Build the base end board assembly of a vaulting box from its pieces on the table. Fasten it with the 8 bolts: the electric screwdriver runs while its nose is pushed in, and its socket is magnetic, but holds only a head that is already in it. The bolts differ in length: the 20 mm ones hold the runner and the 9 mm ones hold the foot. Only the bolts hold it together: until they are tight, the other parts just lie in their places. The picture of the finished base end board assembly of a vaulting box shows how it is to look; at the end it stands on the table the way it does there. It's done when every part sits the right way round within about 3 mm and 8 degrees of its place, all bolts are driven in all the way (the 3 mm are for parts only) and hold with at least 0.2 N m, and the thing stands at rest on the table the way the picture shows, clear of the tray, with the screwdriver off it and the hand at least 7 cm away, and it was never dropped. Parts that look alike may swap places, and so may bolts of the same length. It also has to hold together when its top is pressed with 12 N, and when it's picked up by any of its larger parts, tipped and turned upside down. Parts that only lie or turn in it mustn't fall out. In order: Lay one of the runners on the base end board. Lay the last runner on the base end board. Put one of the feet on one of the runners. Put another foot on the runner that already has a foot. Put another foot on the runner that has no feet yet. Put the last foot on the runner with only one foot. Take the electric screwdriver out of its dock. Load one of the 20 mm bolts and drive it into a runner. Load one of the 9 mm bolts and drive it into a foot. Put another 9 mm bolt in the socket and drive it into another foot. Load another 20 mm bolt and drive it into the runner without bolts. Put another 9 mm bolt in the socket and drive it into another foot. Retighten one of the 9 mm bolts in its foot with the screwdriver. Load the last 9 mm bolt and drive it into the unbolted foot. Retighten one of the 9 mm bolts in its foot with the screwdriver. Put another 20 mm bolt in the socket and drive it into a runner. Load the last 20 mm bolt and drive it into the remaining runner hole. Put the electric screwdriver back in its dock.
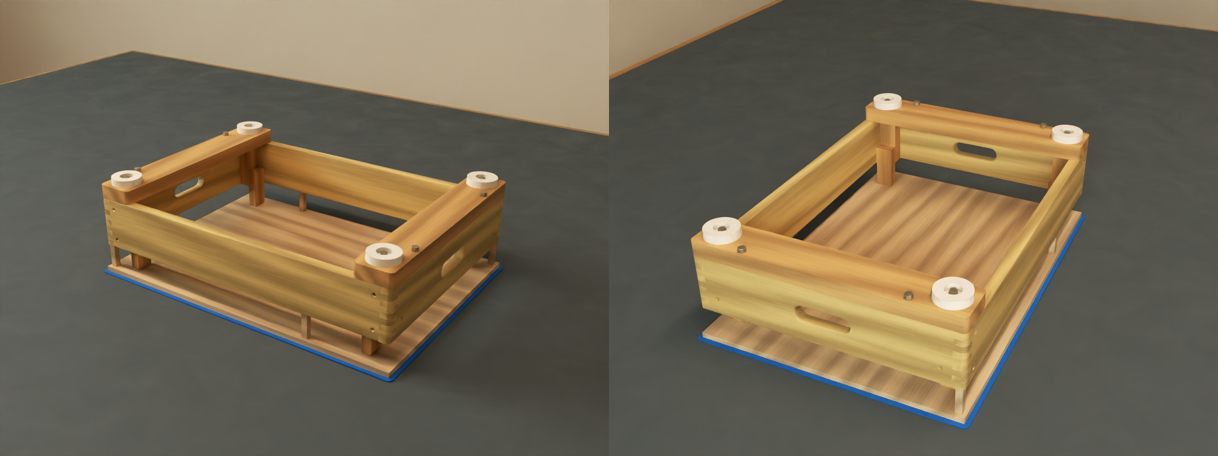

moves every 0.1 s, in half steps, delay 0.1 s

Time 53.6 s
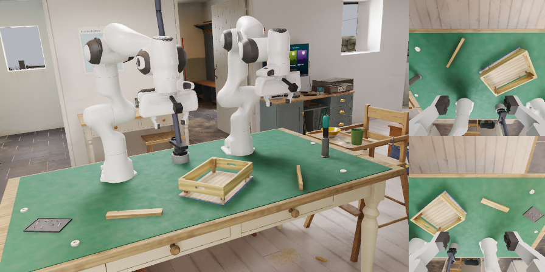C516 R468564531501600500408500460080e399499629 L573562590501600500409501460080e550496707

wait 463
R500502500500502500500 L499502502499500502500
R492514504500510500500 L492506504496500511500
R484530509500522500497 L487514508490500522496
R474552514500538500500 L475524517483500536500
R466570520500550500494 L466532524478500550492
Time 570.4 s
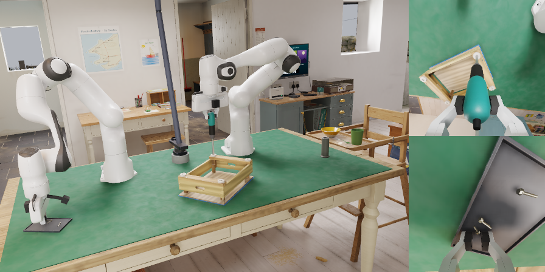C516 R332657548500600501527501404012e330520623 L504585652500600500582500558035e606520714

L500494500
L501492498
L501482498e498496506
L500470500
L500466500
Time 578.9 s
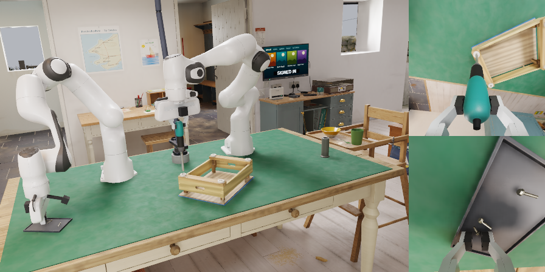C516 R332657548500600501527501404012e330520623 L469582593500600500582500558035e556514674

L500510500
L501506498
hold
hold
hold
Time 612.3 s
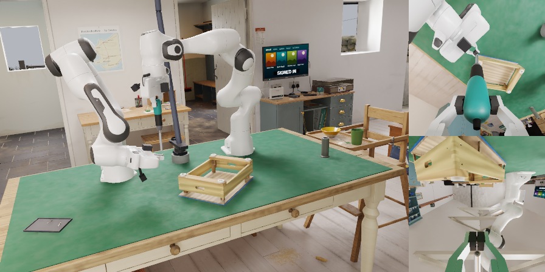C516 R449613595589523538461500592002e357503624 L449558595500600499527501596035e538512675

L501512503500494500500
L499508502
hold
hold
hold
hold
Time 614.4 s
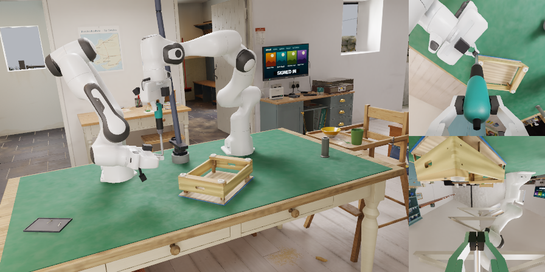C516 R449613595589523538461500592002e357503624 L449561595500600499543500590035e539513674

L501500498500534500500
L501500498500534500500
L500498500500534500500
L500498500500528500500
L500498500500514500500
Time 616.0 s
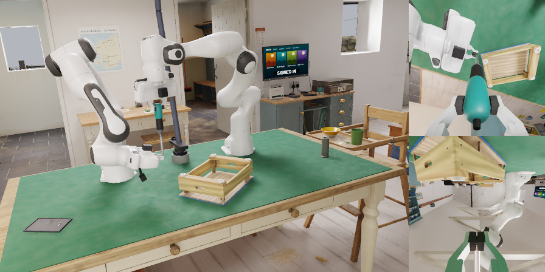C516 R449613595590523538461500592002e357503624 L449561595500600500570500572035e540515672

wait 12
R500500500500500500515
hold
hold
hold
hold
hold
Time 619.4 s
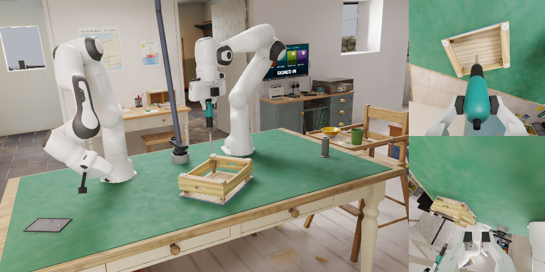C516 R393626564558578525428535560014e361499632 L507567615500600499570501572035e588508707

R414528444465472532500 L598512535
R413530446468472531495 L596512534
R416530445469470534494 L594512533
R414532444473468535500e473520474 L592514533e545534565
R416530443475468536500 L585518530
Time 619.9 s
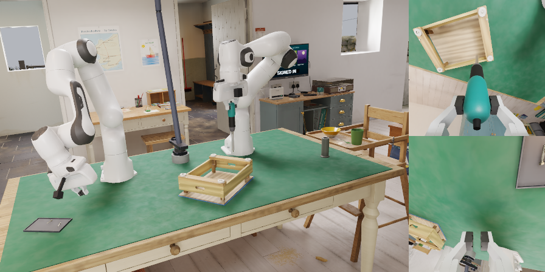C516 R370634550529595512407524528011e355503626 L532571624500600499570501571035e604517723

R417532445478470533500 L565524525
R428534451481472529500 L545530518
R447542464486480523500 L523528508
R469544479490488516500 L508522501
R486538491495494507500 L500512500
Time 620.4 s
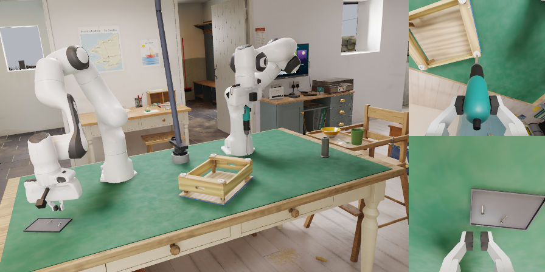C516 R352643538503600501400503503011e350510617 L545578629500600499570500572035e609522730

R494526498
L500498500
R502504501
hold
hold
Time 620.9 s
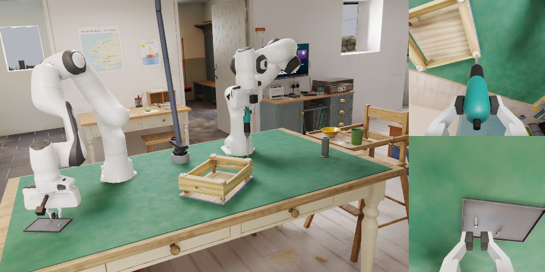C516 R351648538501600499400501502011e348512615 L545579629500600500570500572035e609523730

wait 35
R500506500 L499502497
R498520499 L498512495
R499530502 L498518495
R501532503499498502500 L499514496
R502524501 L501506498
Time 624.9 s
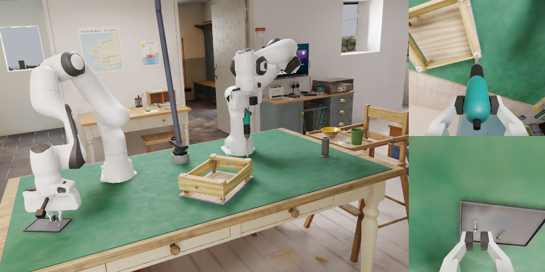C516 R351652538501600500400501502011e347515611 L544582628500600500570500572035e609522729

R500514500
R500504500
hold
hold
hold
hold
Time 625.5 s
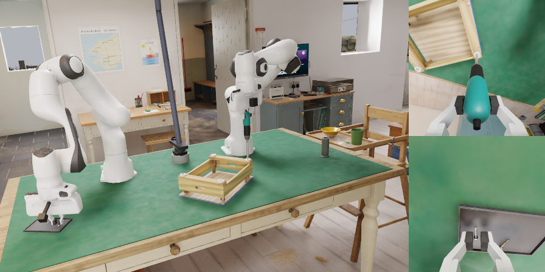C516 R351655538501600499400501501011e347516610 L544583628500600500570500572035e609522729

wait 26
R502504501 L501500503
R504506501
L499500502
R500504500 L500502500
R501504498e494504498
R501506498 L501502498
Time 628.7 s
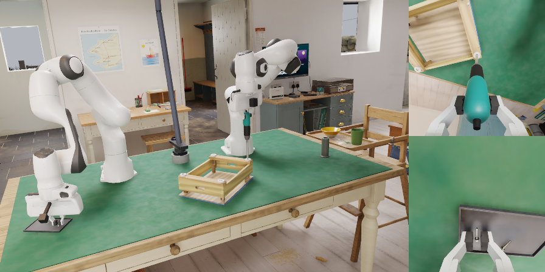C516 R351656538501600499400501501011e347517609 L544583628500600500570500572035e609523729

R500504500
R499504502
R500502500499500502500
hold
hold
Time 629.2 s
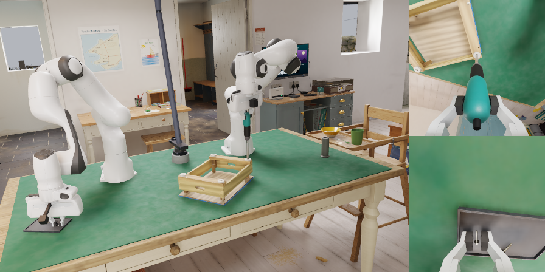C516 R351657538500600499400500501011e347517609 L544584628500600500570500572035e609523729

hold
hold
hold
hold
hold
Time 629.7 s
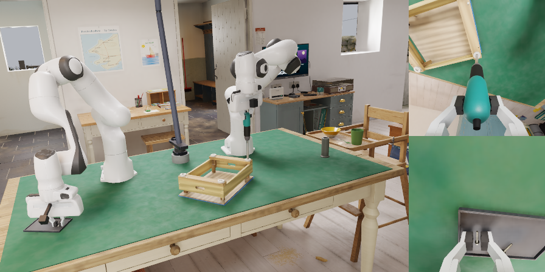C516 R351657538500600499400500501011e347517609 L544584628500600500570500572035e609523729

hold
hold
hold
hold
L499500502
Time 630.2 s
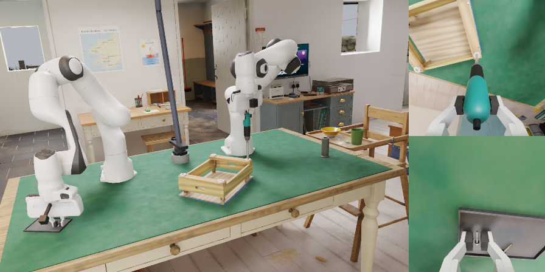C516 R351657538500600499400500501011e347517609 L544584628500600500570500572035e609523729

L499502502
L500504500
L500504500
L500502500
L500504500
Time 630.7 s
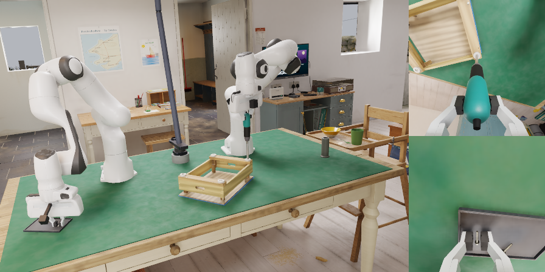C516 R351657538500600499400500501011e347517609 L544584628500600500570500572035e609523729

L500508500
L500510500
L500510500
hold
L502508501
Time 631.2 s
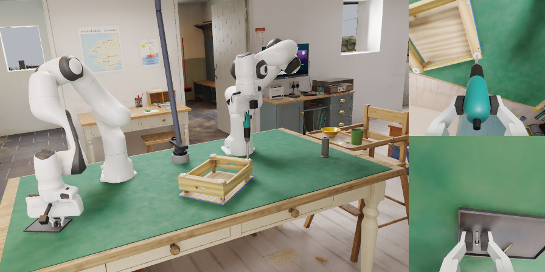C516 R351657538500600499400500501011e347517609 L544585628500600500570500572035e609523728

L501510503
L499510502
L497510501
L497512501
hold
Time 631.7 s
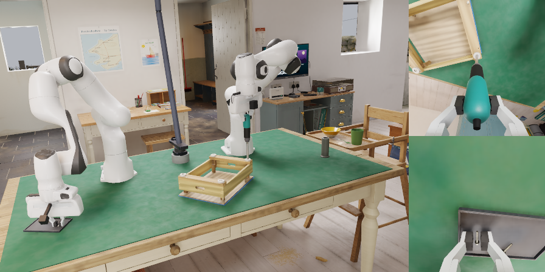C516 R351657538500600499400500501011e347517609 L544586628500600500570500572035e609523728

hold
L502512501
hold
hold
L499510502
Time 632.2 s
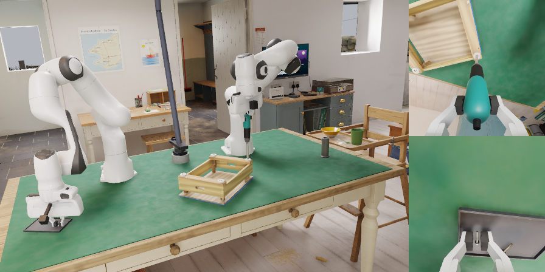C516 R351657538500600499400500501011e347517609 L544586628500600500570500572035e609523728

hold
hold
hold
hold
hold
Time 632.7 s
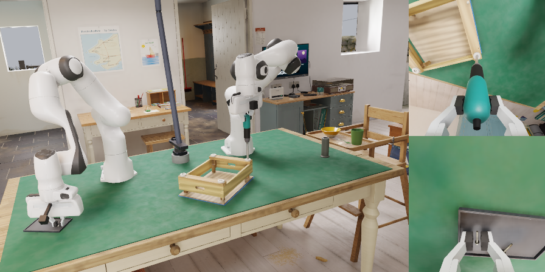C516 R351657538500600499400500501011e347517609 L544586628500600500570500572035e609523728

hold
hold
hold
hold
hold
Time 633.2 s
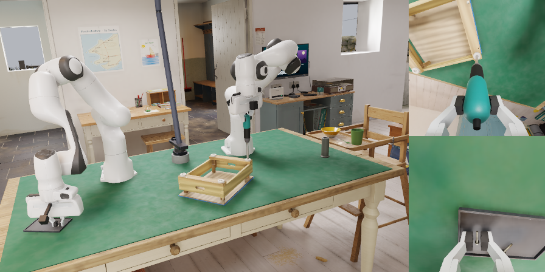C516 R351657538500600499400500501011e347517609 L544586628500600500570500572035e609523728

hold
hold
hold
hold
hold
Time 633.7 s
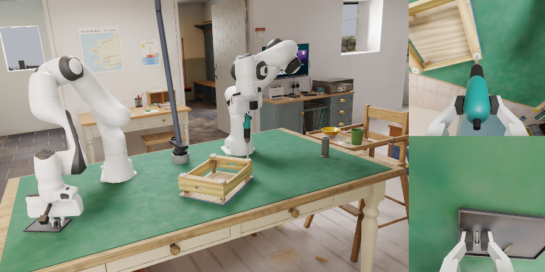C516 R351657538500600499400500501011e347517609 L544586628500600500569500572035e609523728

hold
hold
hold
hold
hold
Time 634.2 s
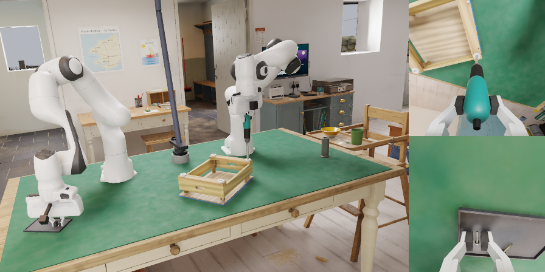C516 R351657538500600499400500501011e347517609 L544586628500600500570500572035e609523728

hold
hold
hold
hold
hold
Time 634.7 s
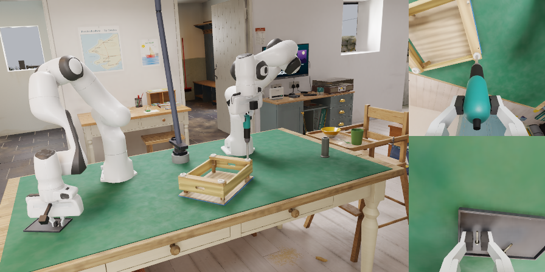C516 R351657538500600499400500501011e347517609 L544586628500600500570500572035e609523728

hold
hold
hold
hold
hold
